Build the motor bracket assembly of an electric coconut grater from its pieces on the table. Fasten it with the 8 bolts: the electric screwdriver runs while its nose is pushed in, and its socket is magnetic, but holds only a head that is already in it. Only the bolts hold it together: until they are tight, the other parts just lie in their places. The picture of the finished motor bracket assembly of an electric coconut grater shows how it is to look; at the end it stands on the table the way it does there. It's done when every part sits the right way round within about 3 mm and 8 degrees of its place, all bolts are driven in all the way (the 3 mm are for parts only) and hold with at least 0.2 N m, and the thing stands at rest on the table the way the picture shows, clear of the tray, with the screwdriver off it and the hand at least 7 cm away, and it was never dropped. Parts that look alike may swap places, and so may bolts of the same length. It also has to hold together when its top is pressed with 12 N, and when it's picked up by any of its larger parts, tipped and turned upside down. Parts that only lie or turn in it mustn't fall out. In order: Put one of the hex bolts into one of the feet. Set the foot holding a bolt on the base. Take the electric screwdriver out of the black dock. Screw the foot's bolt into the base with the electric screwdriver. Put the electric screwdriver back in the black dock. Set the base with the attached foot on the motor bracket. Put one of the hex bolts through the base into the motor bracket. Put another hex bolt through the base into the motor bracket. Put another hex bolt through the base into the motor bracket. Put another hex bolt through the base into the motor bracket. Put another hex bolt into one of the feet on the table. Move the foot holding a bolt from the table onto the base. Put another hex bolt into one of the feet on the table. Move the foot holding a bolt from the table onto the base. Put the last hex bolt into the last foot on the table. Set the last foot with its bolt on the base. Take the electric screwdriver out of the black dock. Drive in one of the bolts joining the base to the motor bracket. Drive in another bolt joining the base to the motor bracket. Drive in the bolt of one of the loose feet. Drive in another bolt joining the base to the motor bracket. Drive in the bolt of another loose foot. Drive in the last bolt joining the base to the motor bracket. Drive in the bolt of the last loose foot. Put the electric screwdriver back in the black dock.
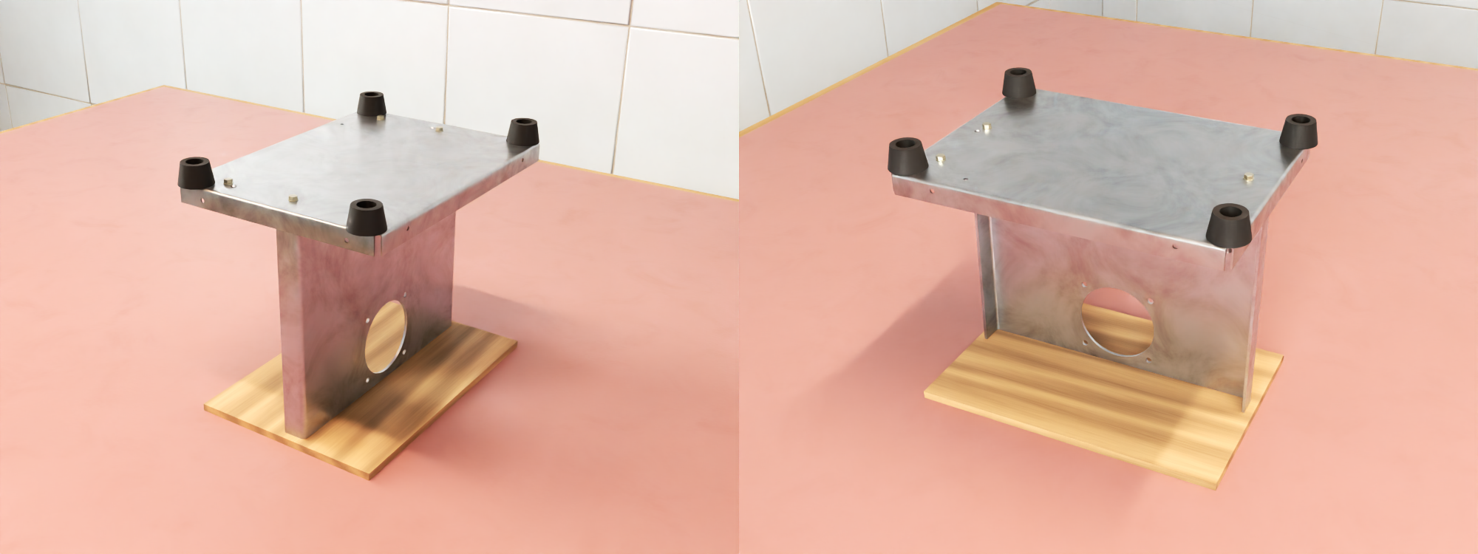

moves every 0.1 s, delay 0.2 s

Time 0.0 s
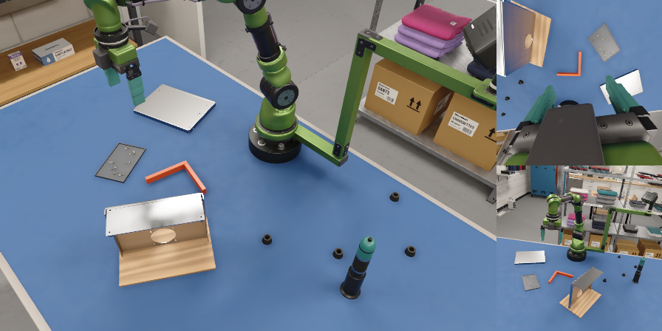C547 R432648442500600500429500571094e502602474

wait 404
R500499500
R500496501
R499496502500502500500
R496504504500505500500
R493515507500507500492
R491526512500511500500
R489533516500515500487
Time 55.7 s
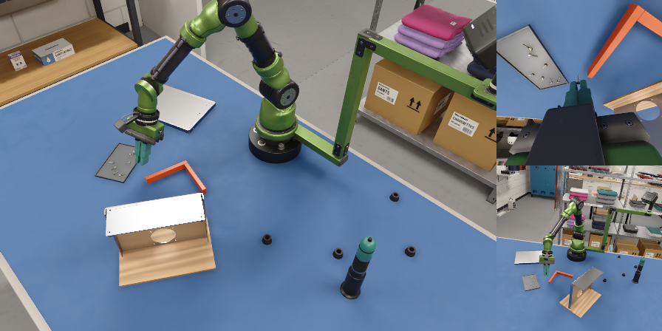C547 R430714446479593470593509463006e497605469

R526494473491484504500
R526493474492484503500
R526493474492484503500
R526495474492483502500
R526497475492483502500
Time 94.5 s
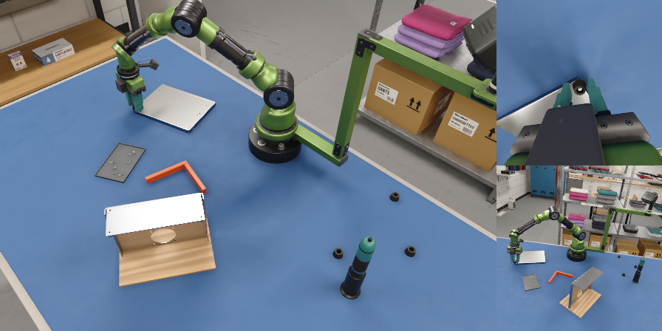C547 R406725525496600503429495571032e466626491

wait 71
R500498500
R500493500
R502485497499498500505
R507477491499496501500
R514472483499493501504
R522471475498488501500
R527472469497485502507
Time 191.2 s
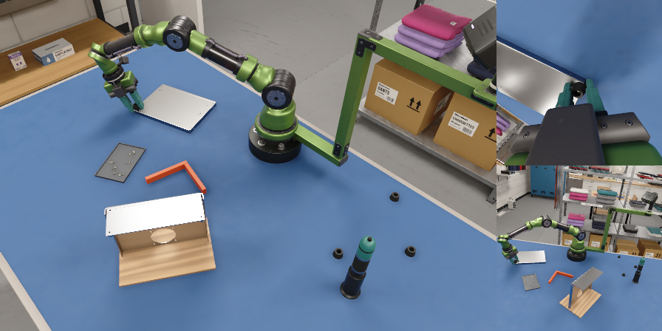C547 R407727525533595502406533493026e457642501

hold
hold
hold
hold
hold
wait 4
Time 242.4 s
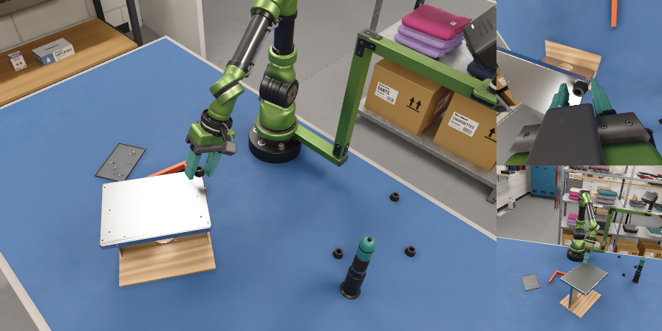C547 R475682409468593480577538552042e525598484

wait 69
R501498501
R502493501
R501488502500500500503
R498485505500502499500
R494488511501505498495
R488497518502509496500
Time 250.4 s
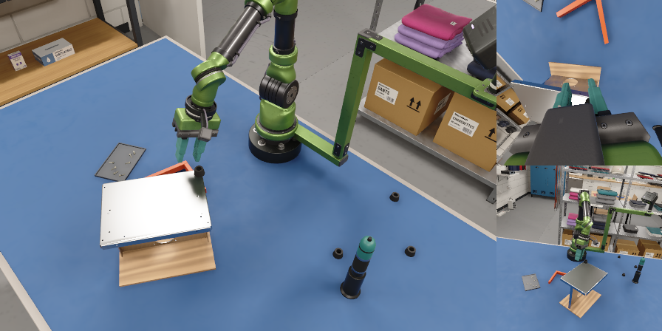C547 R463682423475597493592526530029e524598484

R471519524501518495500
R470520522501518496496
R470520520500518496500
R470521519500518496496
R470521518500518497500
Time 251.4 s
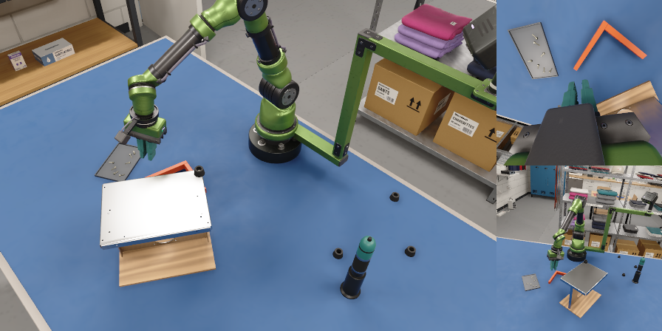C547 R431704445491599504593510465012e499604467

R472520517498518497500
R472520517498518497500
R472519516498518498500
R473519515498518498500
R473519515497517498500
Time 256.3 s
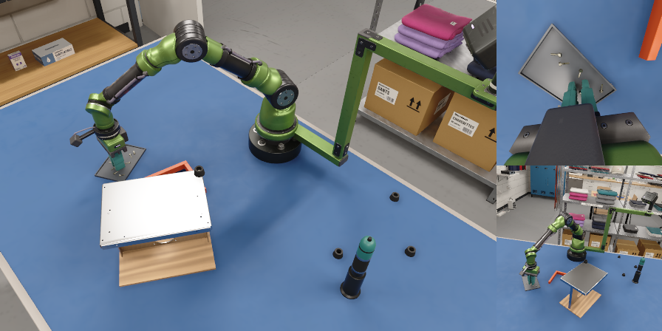C547 R406729458500600500565500424008e469626463

hold
hold
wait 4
Re502503490
hold
hold
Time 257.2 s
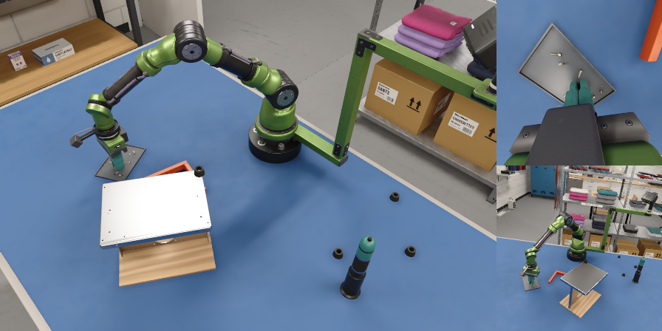C547 R406729458500600500565500424006e470626461

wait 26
R500499500
R500494500
R502488500501500499500
R509483500502502497500
R517481499504503495500
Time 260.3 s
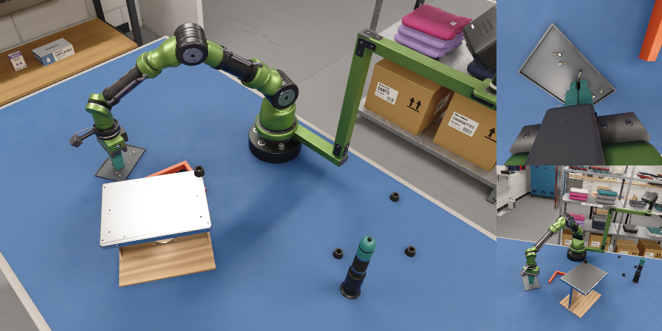C547 R406726458501600500565500424006e471625460

R528481497507504491500
R537482494509506488500
R542481494510508486500
R543479495510509486500
R542476495509509486500
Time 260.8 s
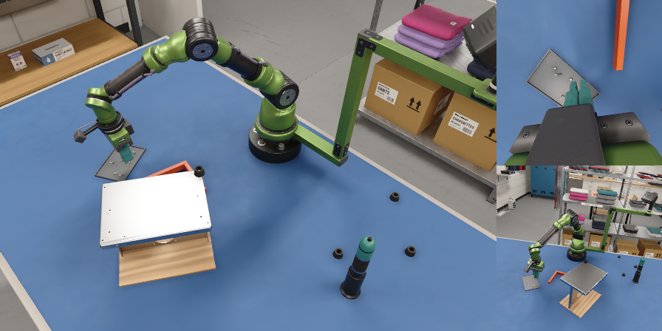C547 R420717456515598510559500419006e479620455

R541474494508510485500
R540473493507512485500
R539471493506513486500
R537470493505513487500
R534470493504514487500
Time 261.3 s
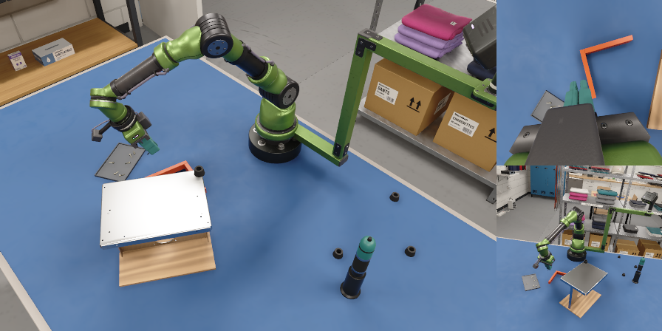C547 R444702453544588519540500408006e487615454

R531469492504515487500
R530468492503515488500
R528467492502516489500
R526467493501516490500
R523468491500516490500
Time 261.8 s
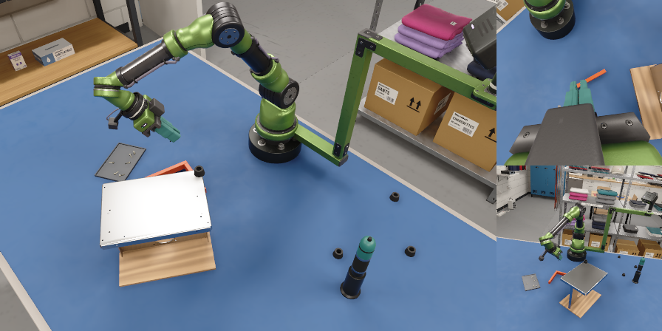C547 R459687450563577511517500401006e493610458

R521469488500517490500
R520472484499517489500
R518476480499516489500
R516480475498515489500
R514482471497514489500
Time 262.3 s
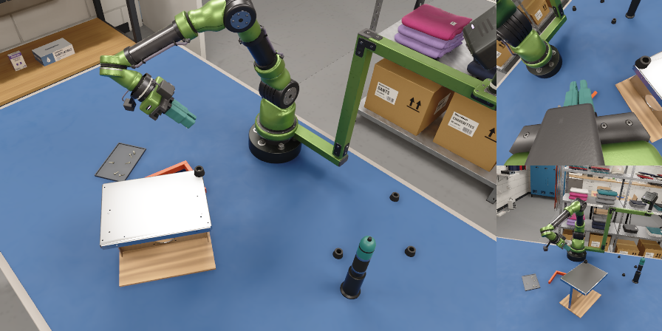C547 R471670442577563487484500401006e498605464

R511486465496514488500
R509492459495514487500
R507497454495513487500
R505501451494512487500e495509480
R502507449493511488500
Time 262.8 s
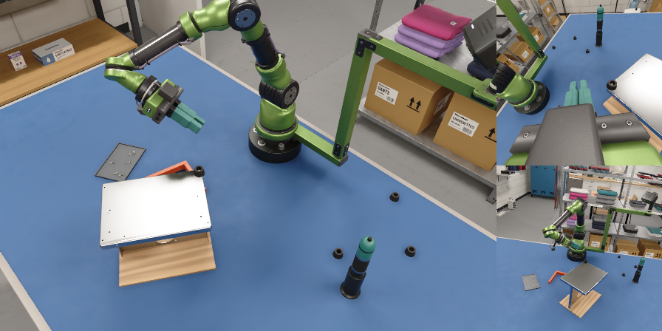C547 R477664425582545466462500408006e499607460

R499511448493510489500
R497513450494508490500
R497513456494507491500
R497514469495505494500
R498514481497504497500
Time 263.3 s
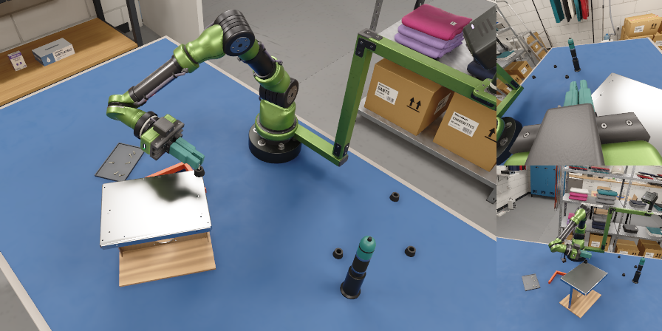C547 R478668399583522448447501415006e494617444

R499513491
R500512497
R500507499500500500500
R500503500
hold
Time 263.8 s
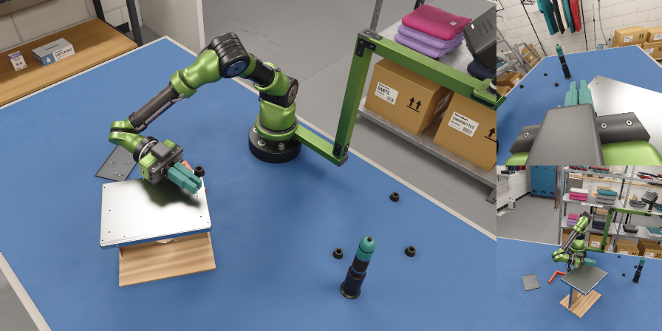C547 R477675391581516443443500418006e493621439

hold
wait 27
R500501500
R500503500
R500504501
R500503501
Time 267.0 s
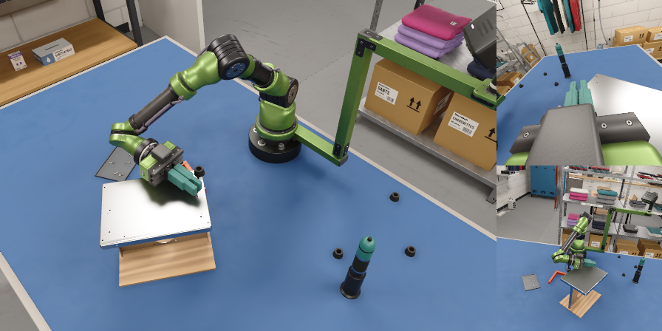C547 R477675391581516444443500418006e493622439

R500503500
R500504500
R500503500
R500502500
hold
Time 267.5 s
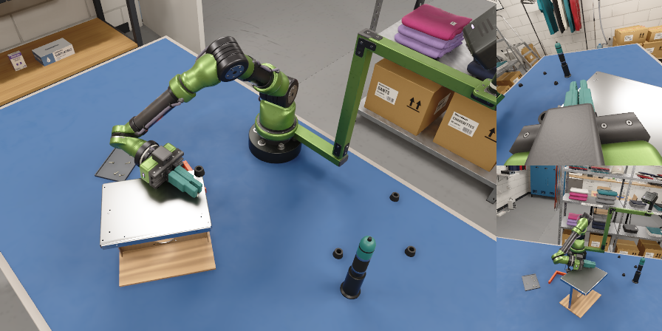C547 R477677391581516444443500418006e492623438

R500501500
hold
hold
hold
R500500500500500500516
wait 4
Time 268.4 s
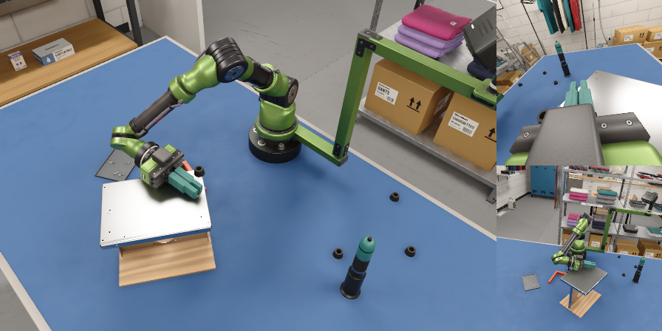C547 R477678391581516444443500418006e492623438

hold
hold
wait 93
R500497500
R500492500
R500486504501500501500
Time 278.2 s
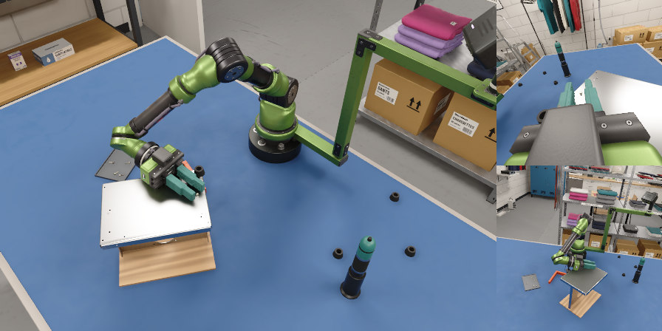C547 R477678391581516444443500418022e492623438

R499481512503500504500
R498478523505499507503
R497480535507498511500
R493484543509498514500
R487490547511498515495
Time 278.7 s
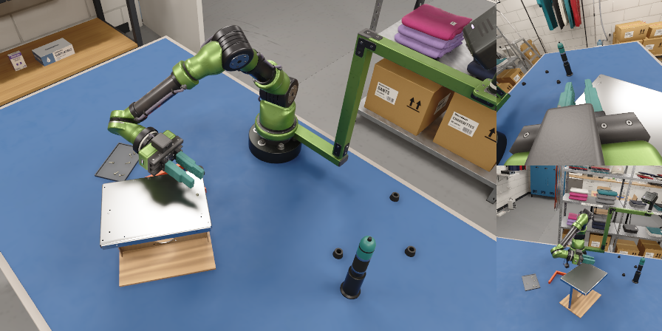C547 R476668401579528446444500417025e497614446

R480497546511497515500
R473505544510495515500
R467514539509494515500
R462524532508494513500
R460532525507494511500
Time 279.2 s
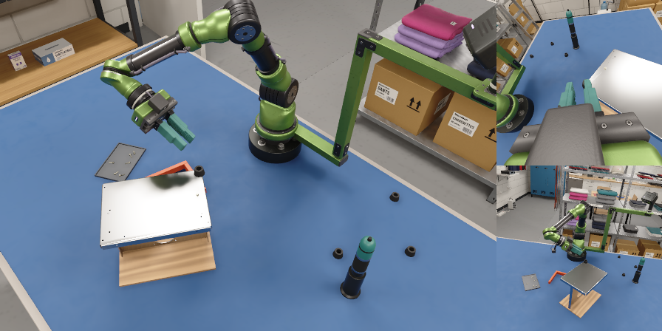C547 R464668424570558458449500414020e497609455

R459536518506494510500
R459538514505494509497
R459539512504494509500
R459539511504494509500
R459539511504494511507
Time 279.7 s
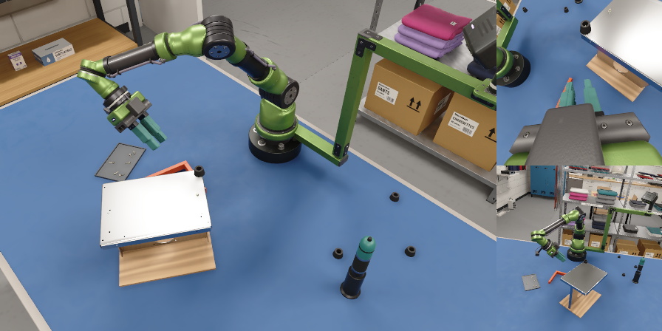C547 R442686434562574472459500409020e482622449

R460539514505494513500
R462538518505495516500
R464536521506495517500
R467532523506495518500
R470528524506496519500
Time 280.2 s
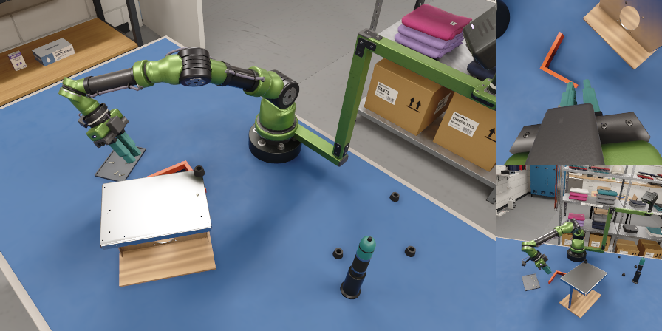C547 R422706443545588486469500405017e472636445

R473524524505496519500
R475521524505497519500
R478518524505497519500
R482517521505497517500
R487518515503498513500
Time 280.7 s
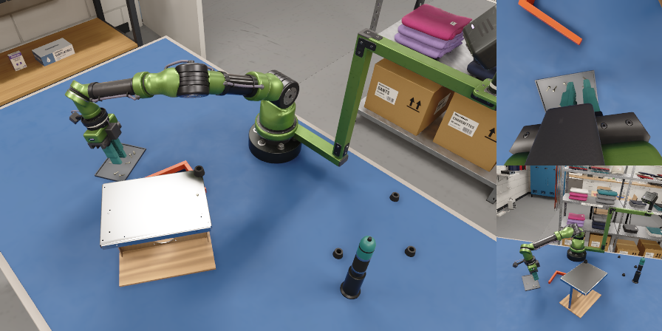C547 R409717454517598496475500403017e473639440

R492518510502499508500
R496516505501500504500
R499512501
hold
hold
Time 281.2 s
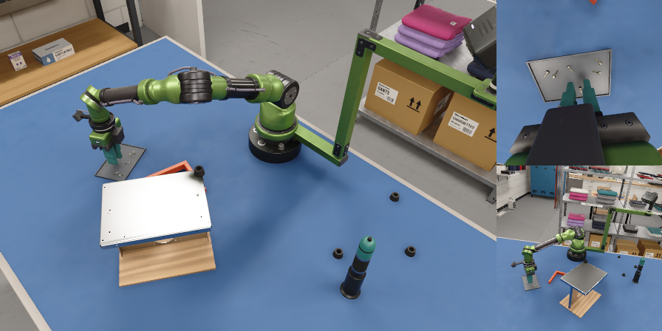C547 R404726460500600500477500403017e473642438

hold
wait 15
R500501500
R500503500
R500505500
R499505501
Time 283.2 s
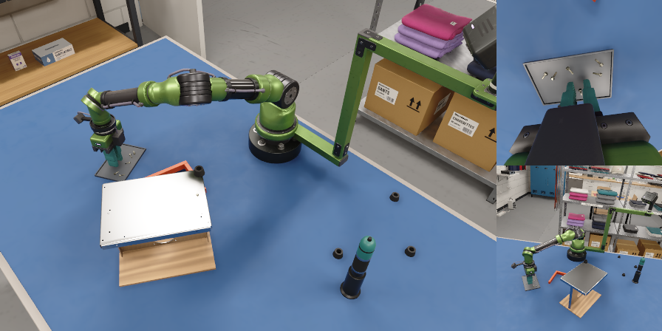C547 R404727460500600500477500403017e473642438

R499505500500500500483
R500503500
hold
hold
hold
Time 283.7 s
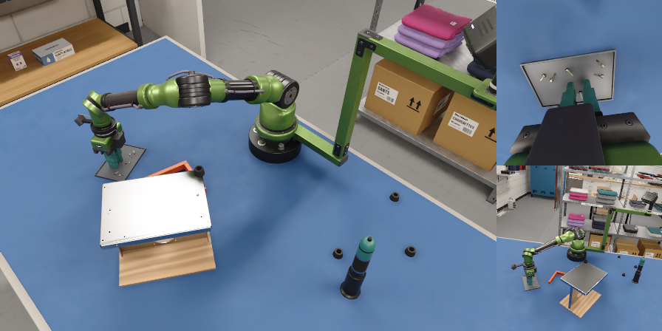C547 R404729461500600500477500403006e472643438

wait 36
R500497500
R500491499
R503484497500497499500
R508480493499493498500
R514479490499489496500
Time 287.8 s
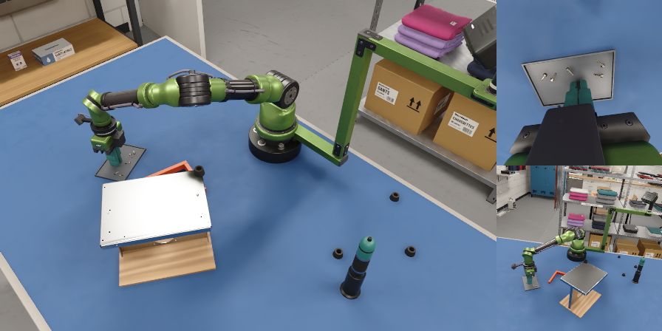C547 R404726460501600500477500403006e474641438

R519479486499485493500
R521480484500483492500
R522479483500483492500
R523479483500482492500
R523479484501482492500
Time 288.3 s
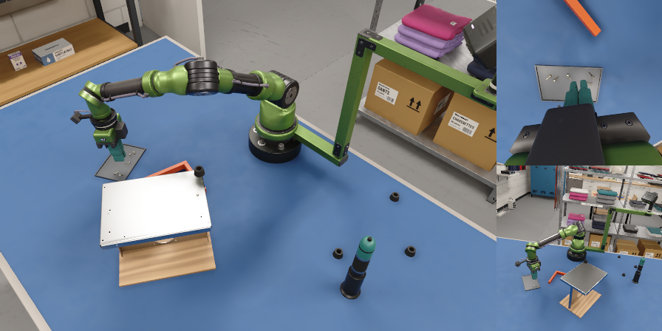C547 R413715454510599501502500400006e480632439

R523479485502482492500
R522478485502483492500
R521478485502483492500
R521478485502482492500
R521479485503482493500
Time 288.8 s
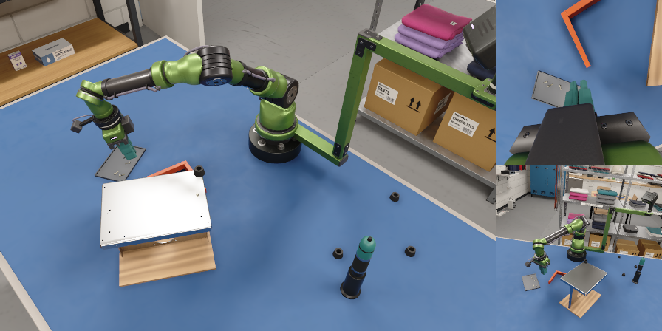C547 R426702445524597510537500407006e487625439

R520479486504482493500
R520479486504482493500
R519480486505483494500
R519481486505483494500
R519483487505482494500
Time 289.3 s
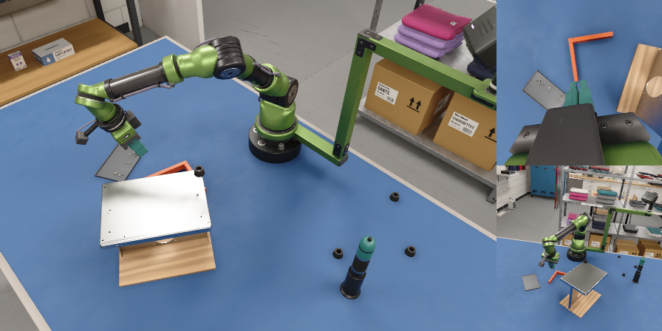C547 R436692438529593524563500422006e494621439

R518483487505482495500
R517482486506482495500
R517482486507483496500
R517483486506483496500
R516483486506482496500
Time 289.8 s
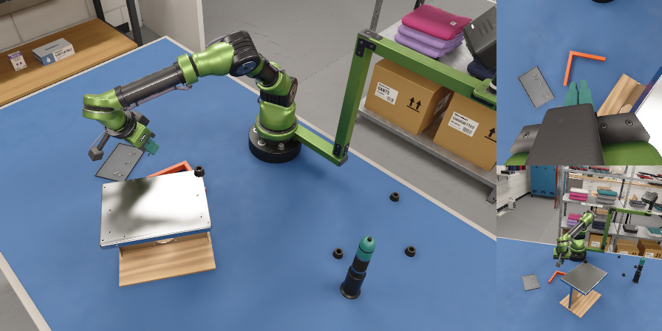C547 R447681430526586544586500450006e501619438

R515483485507482497500
R515483485507483498500
R516484486507483498500
R515485486508482498500
R514486486508482499500
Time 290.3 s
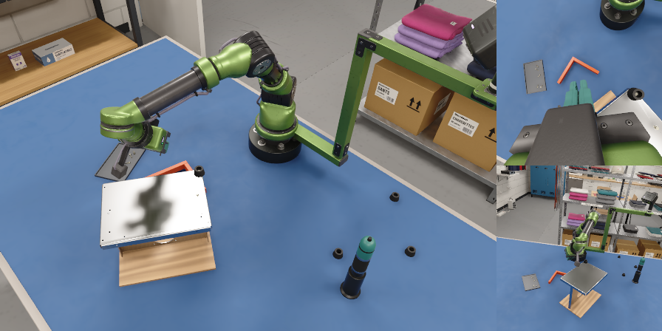C547 R454673423514579559597500477006e508618436

R513487485508482499500
R512489485508483500500
R512491485508483500500
R512493485508483501500
R511494485508482502500
